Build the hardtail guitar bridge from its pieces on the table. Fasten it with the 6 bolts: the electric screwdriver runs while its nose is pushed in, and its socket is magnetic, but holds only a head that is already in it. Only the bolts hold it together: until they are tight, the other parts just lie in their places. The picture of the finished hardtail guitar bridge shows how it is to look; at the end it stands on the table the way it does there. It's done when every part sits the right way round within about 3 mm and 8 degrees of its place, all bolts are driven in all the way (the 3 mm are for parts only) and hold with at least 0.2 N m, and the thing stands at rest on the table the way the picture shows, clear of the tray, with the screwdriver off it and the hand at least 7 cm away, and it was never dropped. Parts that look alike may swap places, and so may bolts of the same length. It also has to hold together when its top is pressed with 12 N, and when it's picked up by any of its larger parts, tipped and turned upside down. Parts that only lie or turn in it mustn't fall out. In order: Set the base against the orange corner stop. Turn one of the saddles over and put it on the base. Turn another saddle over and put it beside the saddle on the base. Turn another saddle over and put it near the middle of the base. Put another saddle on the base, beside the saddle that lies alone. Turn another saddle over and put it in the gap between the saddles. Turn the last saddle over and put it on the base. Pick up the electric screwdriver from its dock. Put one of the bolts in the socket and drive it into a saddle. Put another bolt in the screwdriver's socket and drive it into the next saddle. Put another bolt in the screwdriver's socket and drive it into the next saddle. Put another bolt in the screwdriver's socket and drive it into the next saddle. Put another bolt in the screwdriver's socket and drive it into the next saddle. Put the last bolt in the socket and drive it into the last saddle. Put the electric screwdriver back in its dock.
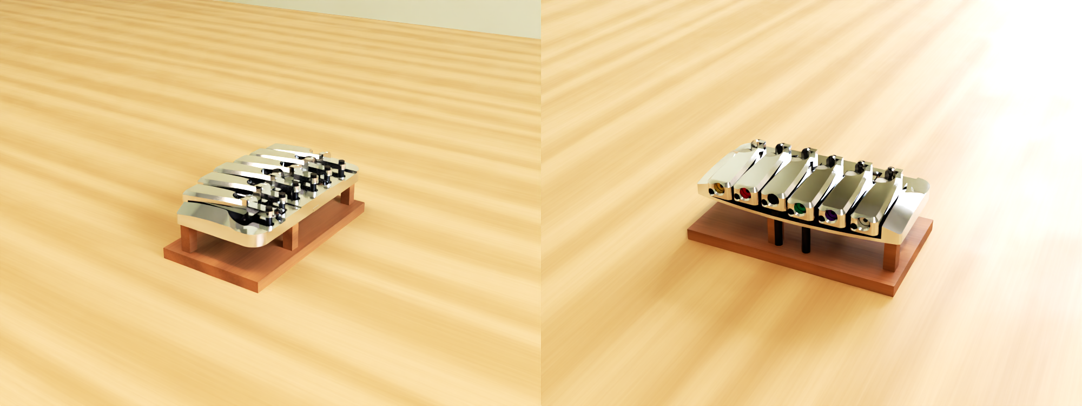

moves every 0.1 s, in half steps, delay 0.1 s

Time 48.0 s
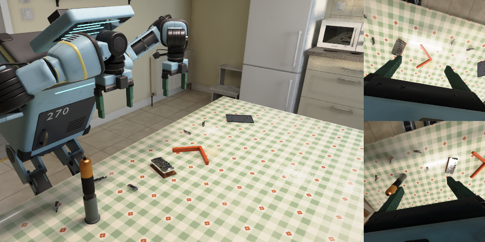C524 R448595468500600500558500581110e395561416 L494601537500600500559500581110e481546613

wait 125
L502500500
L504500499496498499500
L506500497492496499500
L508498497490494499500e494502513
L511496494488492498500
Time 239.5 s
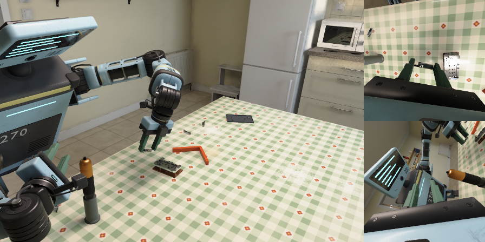C524 R428595404492494599547588509030e357606367 L472639484464593505570523568049e473576555

L532522542531480502500
L532526544531480502500
L537530549528480500500
L539540551526482498500e503510494
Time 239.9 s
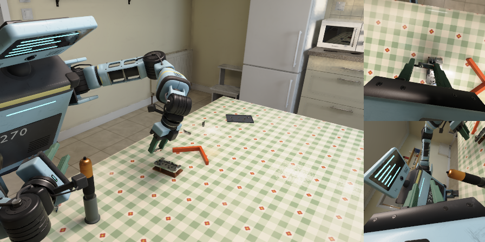C524 R428595404492494599547588510030e357606367 L480645495460589521556506583049e474577553

L534548542518490499500
L522548527508496499500
L510540513
L505524503
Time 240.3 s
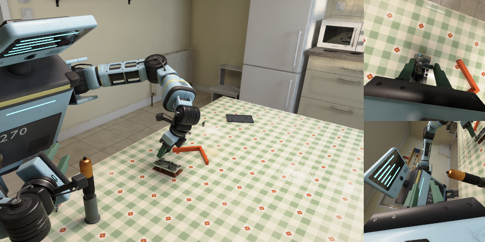C524 R428595404492494599547588509030e357606367 L484654500460588525553500585049e474581552

L502512500
hold
hold
hold
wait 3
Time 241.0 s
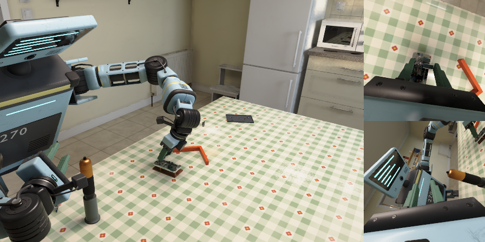C524 R428595404492494599547588510030e357605367 L485655500460588525553500585049e475582552

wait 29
L498502500
L498504498
L498506498
L498506498
L498506498
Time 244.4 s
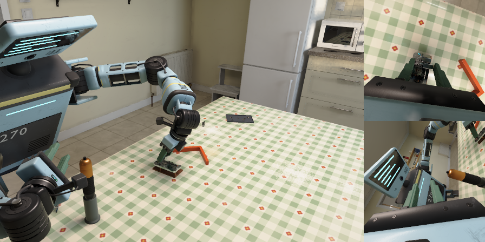C524 R428595404492494599547588509030e357605367 L484657500460588525553500585049e475582552

L498506498
L500506500
hold
L500504500
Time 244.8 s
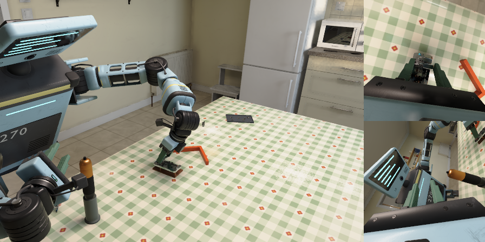C524 R428595404492494599547588509030e357605367 L484658500460588525553500585049e475583551

L498506500
L500506500
L500506500
L500506500
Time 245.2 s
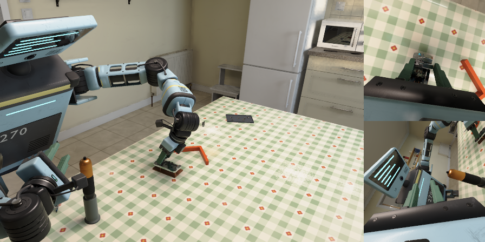C524 R428595404492494599547588509030e357605367 L484659500460588525553500585049e475584551

L500504500
L500504500
L500506500
hold
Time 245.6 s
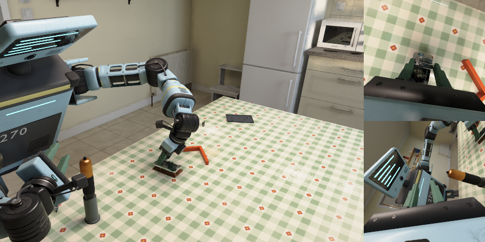C524 R428595404492494599547588509030e357605367 L484660500460588525553500585049e475584551

L500500500
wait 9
L500498500
hold
hold
hold
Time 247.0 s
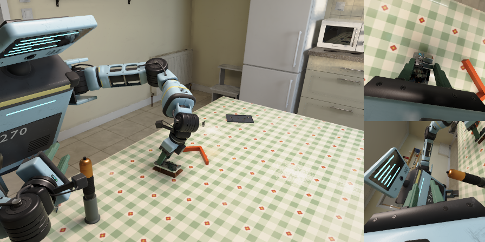C524 R428595404492494599547588509030e357605367 L484660500460588525553500585049e475584551

hold
hold
hold
L500500498
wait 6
L498502500
hold
hold
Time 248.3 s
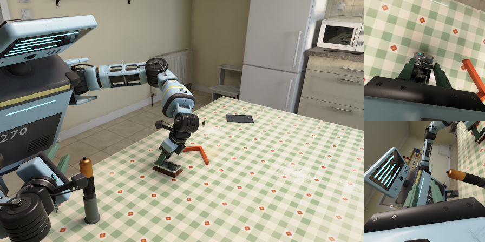C524 R428595404492494599547588509030e357605367 L484660500460588525553500585049e475584551

hold
L498502500
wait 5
Le502540514
hold
L500502502500498500500
